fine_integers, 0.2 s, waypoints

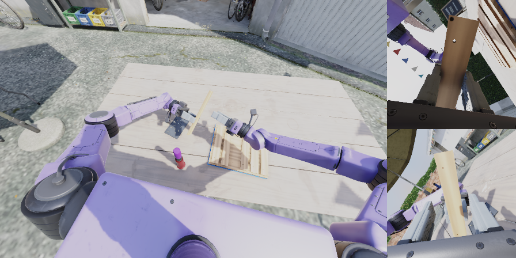R 495 -11 979, 42 91 0, 64 -30 -71, 58. L 482 93 924, -42 -91 0, 64 -30 -71, 37. Base. Camera 115 15 1468, 49 11 -86, 22 -97 0
49517,-1052,97877,-16325,-2859,-9472,5802,48170,9261,92393,11830,16904,-20329,3703,0,0,0

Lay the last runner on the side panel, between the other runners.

50438,2133,97463,-16334,-2858,-9479,5803,48158,9282,92390,11827,16895,-20335,2704,-2,0,0
